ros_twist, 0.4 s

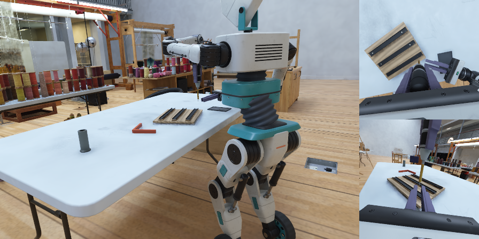R 499 -16 92, 0 99 -14, 100 0 0, 13. L 500 28 226, 0 1 -100, 41 -91 -1, 37. Base. Camera -877 878 409, 86 -44 -26, -47 -88 -5

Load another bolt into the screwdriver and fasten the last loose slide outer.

right_twist: {linear: {x: -0.004, y: -0.016, z: 0.013}, angular: {x: -0.22, y: 0.24, z: -0.06}}
right_gripper: {position: 0.016}
left_twist: {linear: {x: 0.003, y: 0.005, z: -0.012}, angular: {x: 0.00, y: 0.00, z: -0.45}}
left_gripper: {position: 0.010}
cmd_vel: {linear: {x: 0.000, y: 0.000}, angular: {z: 0.000}}
